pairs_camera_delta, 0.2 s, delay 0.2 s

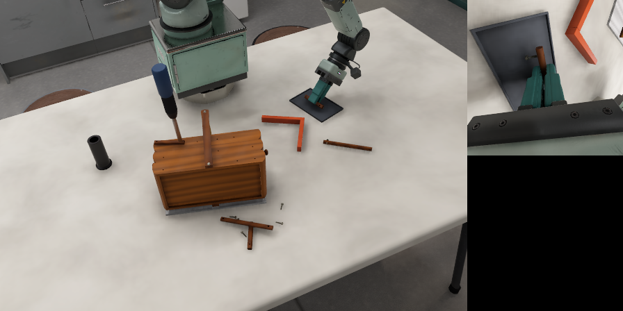R 259 -178 1420, -48 84 26, -63 -13 -76, 8. Camera 920, -8 -71 -70

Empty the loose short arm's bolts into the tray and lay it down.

position x=+0 y=+1 z=+1 rotation rx=-4.3 ry=-3.6 rz=+4.2 grip=-4
